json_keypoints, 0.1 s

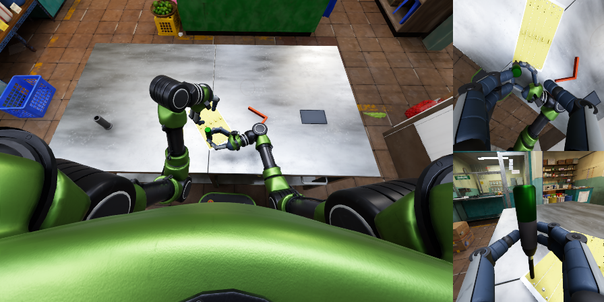R 422 99 889, 16 99 -2, 99 -16 1, 23, tips 0 -21 145, 12 20 146, -12 19 146. L 444 101 1048, 17 -4 -99, 70 -70 15, 50, tips 0 34 145, 12 -33 146, -12 -33 146. Base. Camera 88 3 1577, 36 2 -93, 6 -100 0
{"right": {"points": [402.6, -19.2, 891.3, 401.2, 102.7, 889.3, 443.6, 95.6, 889.7], "thumb": [0.0, -20.5, 145.0], "index": [11.5, 19.6, 146.2], "middle": [-11.5, 19.4, 145.9]}, "left": {"points": [423.4, 106.1, 1166.6, 468.1, 77.0, 1053.6, 419.0, 125.5, 1043.3], "thumb": [0.0, 34.0, 144.8], "index": [11.5, -32.9, 146.0], "middle": [-11.5, -32.9, 146.3]}, "base": [0.0, 0.0, 0.000]}

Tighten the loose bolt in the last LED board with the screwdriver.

{"right": {"points": [402.7, -19.3, 891.1, 408.8, 101.3, 889.0, 436.2, 96.8, 889.2], "thumb": [0.0, 1.2, 136.1], "index": [11.5, 2.5, 140.0], "middle": [-11.5, 2.5, 139.9]}, "left": {"points": [423.3, 106.0, 1166.8, 468.2, 76.9, 1053.8, 418.7, 125.7, 1043.4], "thumb": [0.0, 33.8, 144.9], "index": [11.5, -32.7, 146.1]}}
